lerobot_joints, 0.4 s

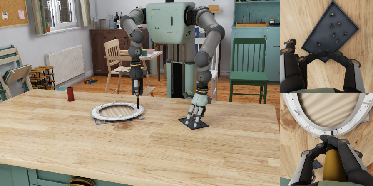R joints 88 -17 -111 38 -70 13 -61, 623 108 124, 7 7 -100, -86 -50 -9, 21, tips 0 -3 143, 23 -7 141, 0 36 147, -23 -8 141. L joints 75 42 -99 41 -68 13 90, 605 474 28, 0 -10 -99, -100 1 0, 0, tips 0 10 128, 23 -85 142, 0 -5 130, -23 -87 141. Torso joints 759. Base. Camera 1987 1095 622, -78 -56 -28, -57 82 -4
{"right_j1.pos": 88.2, "right_j2.pos": -16.7, "right_j3.pos": -110.7, "right_j4.pos": 38.4, "right_j5.pos": -70.0, "right_j6.pos": 13.2, "right_j7.pos": -61.4, "right_grip.pos": 17, "right_thumb_x.pos": 0.0, "right_thumb_y.pos": -3.1, "right_thumb_z.pos": 143.4, "right_index_x.pos": 23.0, "right_index_y.pos": -7.5, "right_index_z.pos": 140.6, "right_middle_x.pos": 0.0, "right_middle_y.pos": 35.9, "right_middle_z.pos": 147.1, "right_ring_x.pos": -23.0, "right_ring_y.pos": -8.4, "right_ring_z.pos": 140.8, "left_j1.pos": 74.9, "left_j2.pos": 42.2, "left_j3.pos": -99.2, "left_j4.pos": 40.6, "left_j5.pos": -68.2, "left_j6.pos": 12.9, "left_j7.pos": 90.3, "left_grip.pos": 0, "left_thumb_x.pos": 0.0, "left_thumb_y.pos": 9.6, "left_thumb_z.pos": 128.4, "left_index_x.pos": 23.0, "left_index_y.pos": -84.6, "left_index_z.pos": 141.7, "left_middle_x.pos": 0.0, "left_middle_y.pos": -4.8, "left_middle_z.pos": 130.1, "left_ring_x.pos": -23.0, "left_ring_y.pos": -87.5, "left_ring_z.pos": 140.8, "t1.pos": 759.4, "forward.pos": 0.0, "left.pos": 0.0, "turn_left.pos": 0.0}

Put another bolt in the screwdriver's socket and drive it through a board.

{"right_j1.pos": 87.9, "right_j2.pos": -16.9, "right_j3.pos": -111.0, "right_j4.pos": 38.0, "right_j5.pos": -69.8, "right_j6.pos": 13.1, "right_j7.pos": -61.5, "right_grip.pos": 5, "right_thumb_x.pos": 0.0, "right_thumb_y.pos": 15.0, "right_thumb_z.pos": 132.1, "right_index_x.pos": 23.0, "right_index_y.pos": -7.9, "right_index_z.pos": 140.3, "right_middle_x.pos": 0.0, "right_middle_y.pos": 8.0, "right_middle_z.pos": 139.2, "right_ring_x.pos": -23.0, "right_ring_y.pos": -8.2, "right_ring_z.pos": 140.5, "left_j1.pos": 74.9, "left_j2.pos": 42.1, "left_j3.pos": -99.2, "left_j4.pos": 40.5, "left_j5.pos": -68.1, "left_j6.pos": 12.9, "left_j7.pos": 90.2, "left_grip.pos": 0, "left_thumb_x.pos": 0.0, "left_thumb_y.pos": 5.6, "left_thumb_z.pos": 126.2, "left_index_x.pos": 23.0, "left_index_y.pos": -77.6, "left_index_z.pos": 144.7, "left_middle_x.pos": 0.0, "left_middle_y.pos": 1.7, "left_middle_z.pos": 126.2, "left_ring_x.pos": -23.0, "left_ring_y.pos": -81.5, "left_ring_z.pos": 143.8, "t1.pos": 759.4, "forward.pos": 0.0, "left.pos": 0.1, "turn_left.pos": 0.0}
